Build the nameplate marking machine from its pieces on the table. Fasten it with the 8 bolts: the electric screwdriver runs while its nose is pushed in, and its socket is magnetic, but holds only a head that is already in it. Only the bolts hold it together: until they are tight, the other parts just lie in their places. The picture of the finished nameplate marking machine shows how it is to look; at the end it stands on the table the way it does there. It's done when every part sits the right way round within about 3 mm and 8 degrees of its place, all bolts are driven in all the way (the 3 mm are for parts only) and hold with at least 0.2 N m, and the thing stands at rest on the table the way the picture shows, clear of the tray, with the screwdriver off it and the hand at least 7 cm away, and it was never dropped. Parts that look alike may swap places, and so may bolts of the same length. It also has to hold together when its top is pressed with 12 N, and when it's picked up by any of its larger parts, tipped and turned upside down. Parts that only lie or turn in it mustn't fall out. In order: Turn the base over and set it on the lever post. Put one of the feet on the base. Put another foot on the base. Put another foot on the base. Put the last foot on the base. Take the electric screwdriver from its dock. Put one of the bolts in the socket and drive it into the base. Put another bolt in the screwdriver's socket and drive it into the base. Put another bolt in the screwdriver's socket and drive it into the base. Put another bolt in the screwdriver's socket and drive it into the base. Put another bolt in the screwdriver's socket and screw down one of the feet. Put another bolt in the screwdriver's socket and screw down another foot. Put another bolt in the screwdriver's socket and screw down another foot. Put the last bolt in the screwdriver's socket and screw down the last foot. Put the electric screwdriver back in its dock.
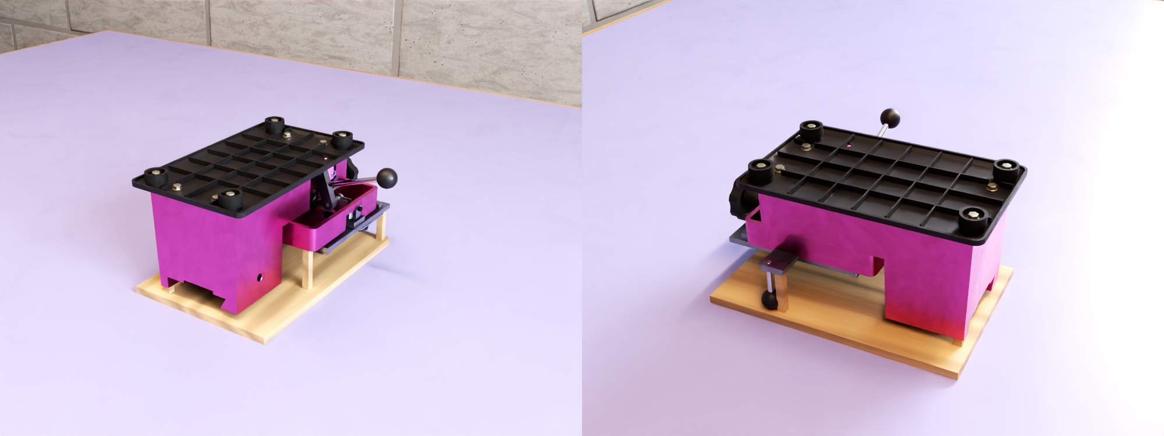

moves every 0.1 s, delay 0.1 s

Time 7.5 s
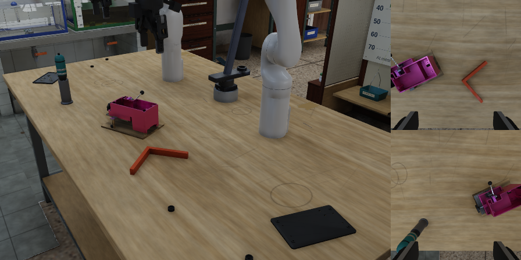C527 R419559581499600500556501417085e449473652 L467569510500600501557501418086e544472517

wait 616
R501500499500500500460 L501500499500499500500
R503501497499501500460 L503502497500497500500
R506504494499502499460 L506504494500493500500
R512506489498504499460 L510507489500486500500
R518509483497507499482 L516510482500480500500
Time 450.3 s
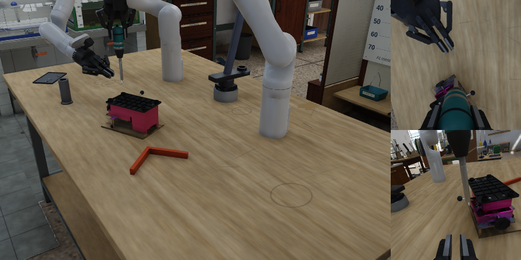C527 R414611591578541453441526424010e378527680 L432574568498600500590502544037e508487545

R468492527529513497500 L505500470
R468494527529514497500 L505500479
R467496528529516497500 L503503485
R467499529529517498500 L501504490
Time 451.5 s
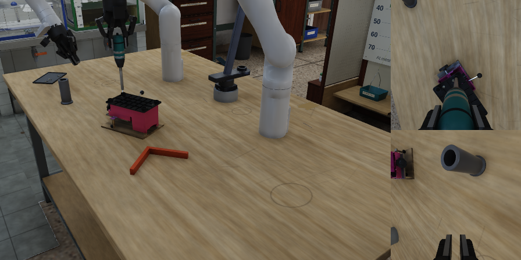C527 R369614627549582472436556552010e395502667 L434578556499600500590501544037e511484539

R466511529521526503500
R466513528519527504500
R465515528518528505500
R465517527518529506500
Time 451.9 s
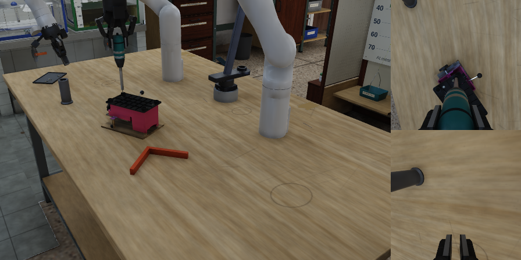C527 R354619641536591480462534586010e394503663 L434578556499600500590501544037e511484539

R466519528517529506500
R466520528515529507500
R467521528513529508500
R469520525512528508500 L500500500
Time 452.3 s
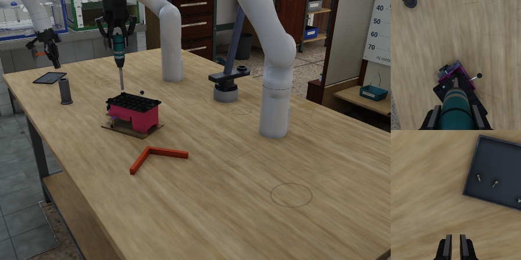C527 R341626652523597488497513599010e393505659 L434578556499600500590502544037e511484539

R474518521510523507500
R480516516507518506500
R487516510504512505500
R492517507502507503500
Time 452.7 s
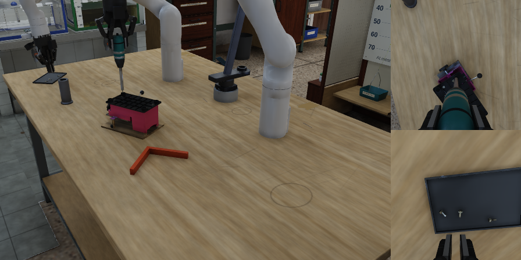C527 R331634662510599495530501595010e389510655 L434578556498600500590502544037e511484539

R497516502
R499511500501500501500
R500505500
hold
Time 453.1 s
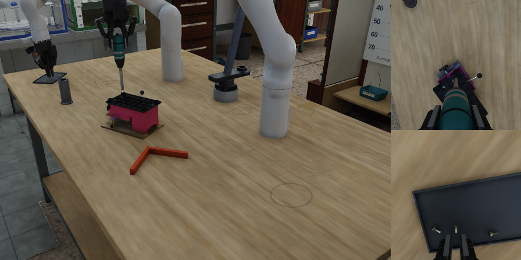C527 R330639663509600496532501595010e388512654 L434578556499600500590501544037e511484539

hold
hold
hold
hold
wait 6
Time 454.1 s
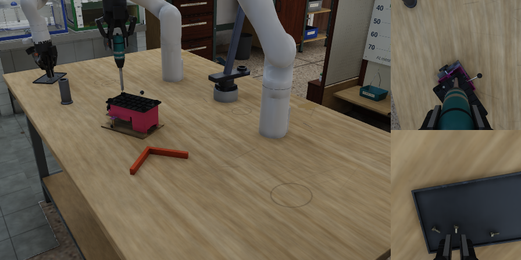C527 R330639663509600497532500595010e388512654 L434578556499600500590501544037e511484539

hold
hold
hold
hold
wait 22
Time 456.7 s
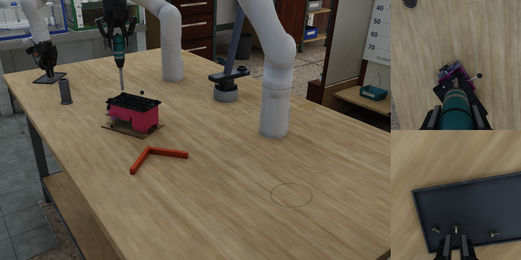C527 R330639663509600496532500595010e388512654 L434578556499600500590501544037e511484539

hold
hold
hold
hold
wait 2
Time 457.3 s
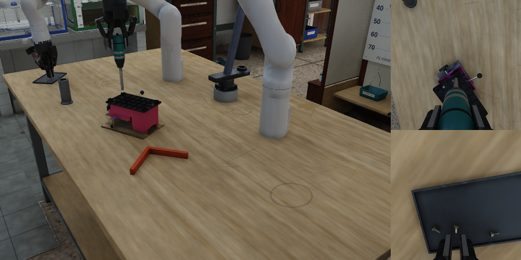C527 R330639663509600497532500595010e388512654 L434578556499600500590501544037e511484539

hold
hold
hold
hold
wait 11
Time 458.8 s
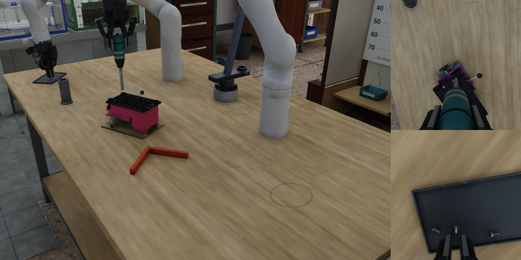C527 R330639663509600497532500595010e388512654 L434578556499600500590501544037e511484539

hold
hold
hold
hold
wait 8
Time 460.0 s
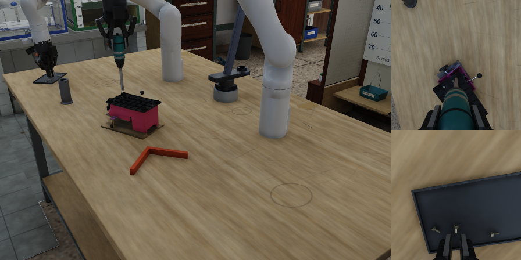C527 R330639663509600497532500595010e388512654 L434578556499600500590501544037e511484539

hold
hold
hold
hold
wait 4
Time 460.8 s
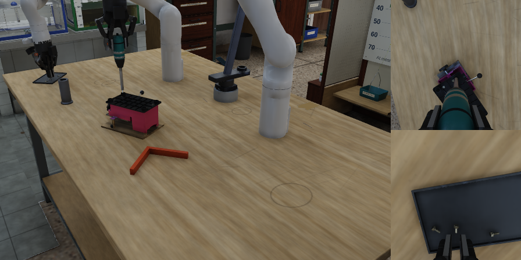C527 R330639663509600497532500595010e388512654 L434578556499600500590501544037e511484539

hold
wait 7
R500502500500499500500 L501500501
R500505500500498500500 L501501501
R501508501500497500500
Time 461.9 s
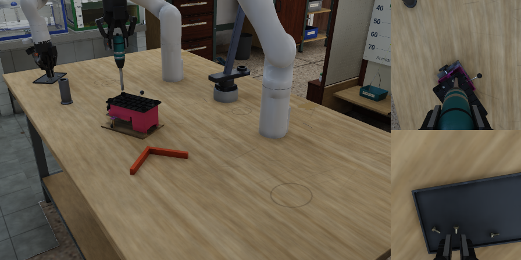C527 R330640663509600497530500595010e387512654 L434578556499600500590501544037e511484539

R501507501 L500501500
R500505500500499500500
R500504500 L500501500
R500502500 L500501500
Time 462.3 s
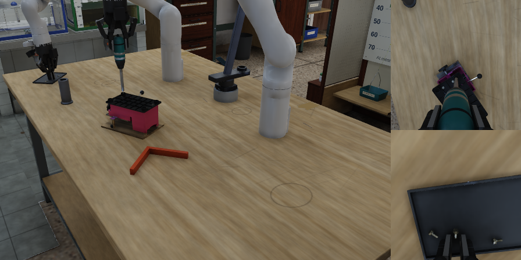C527 R330643663509600497528500596010e386513654 L434579556498600500590502544037e511484539

R500500500500500500490
L500501500
hold
hold
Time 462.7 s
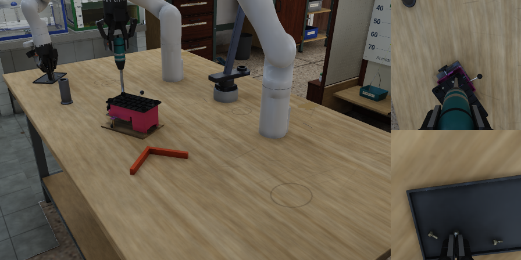C527 R330643663509600497528500596002e386513654 L434580556499600500590501544037e510484540

hold
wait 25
L501500501
hold
hold
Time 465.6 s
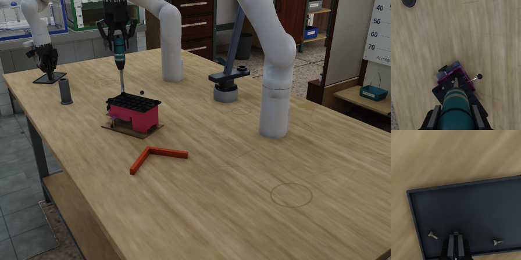C527 R330643663509600497528500596002e386513654 L434580556499600500590501544037e511484540

L500500500e501500504
hold
L500501500
L500501500
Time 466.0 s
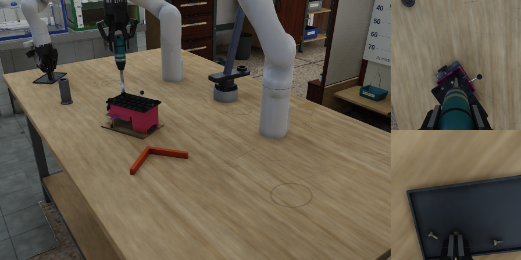C527 R330643663509600497528500596002e386513654 L434580557498600500590501544037e511484541

hold
hold
hold
hold
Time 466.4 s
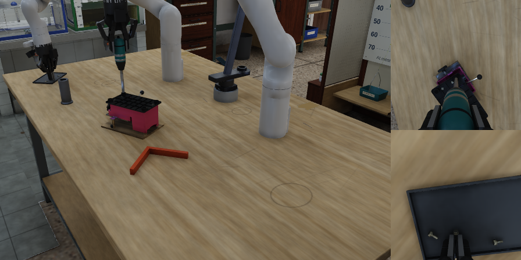C527 R330643663509600497528500596002e386513654 L434580557498600500590502544037e511484541

hold
hold
hold
hold
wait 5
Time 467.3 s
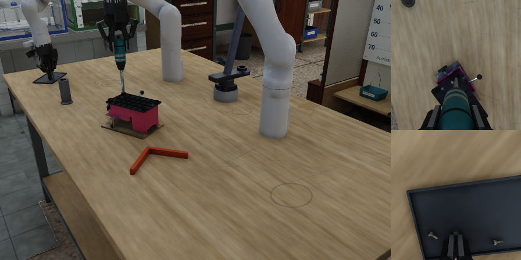C527 R330643663509600497528500596002e386513654 L434580557498600500590502544037e511484541

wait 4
L500501499
L499501498
hold
L500501498
hold
hold
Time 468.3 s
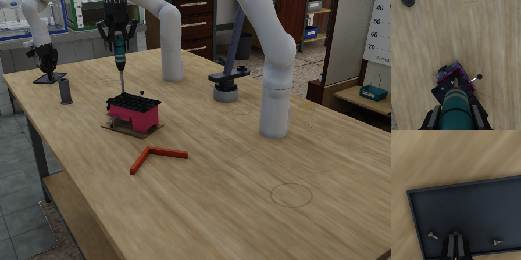C527 R330643663509600497528500596002e386513654 L434580556499600500590501544037e511484540

L500501501
hold
hold
L500501501
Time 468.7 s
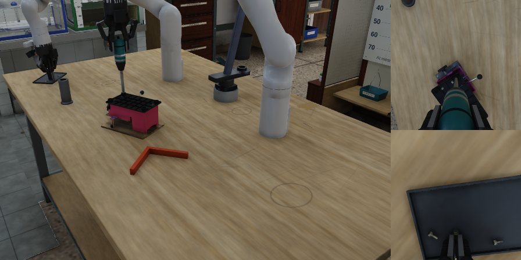C527 R330643663509600497528500596002e386513654 L434580556498600500590501544037e511484541

hold
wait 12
R500498500
R500495500 L500503500
R500489500 L500505501
